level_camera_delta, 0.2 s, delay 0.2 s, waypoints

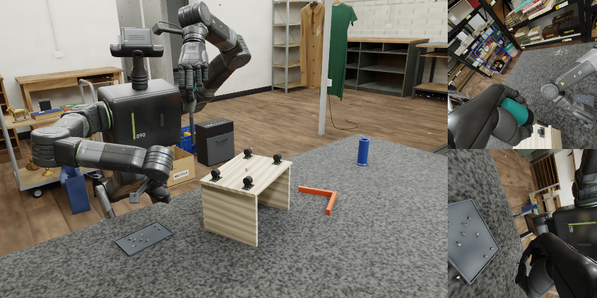R -206 516 935, 33 87 37, -78 3 63, 0, tips 18 38 106, 19 51 108, 7 44 66, -10 42 59, -21 41 54. L -100 189 912, -1 100 1, 3 -1 100, 29, tips 15 -23 124, 24 -67 125, 6 -67 125, -10 -43 56, -22 -42 51. Base. Camera 600, -2 35 94, 100 4 0

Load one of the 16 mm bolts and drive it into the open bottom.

R546432494542528458500t500502499i500498499m500500501r500499501l500500500 L466506481500501500486t502473492i498515495m500512496r500500500l501501500 B500500500
